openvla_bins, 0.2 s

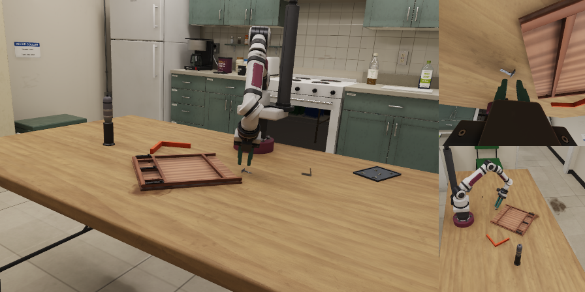R 85 52 1223, -3 65 76, -99 -12 7, 20. Camera 406, 5 -96 -26

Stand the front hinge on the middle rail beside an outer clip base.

132 126 128 143 79 120 53
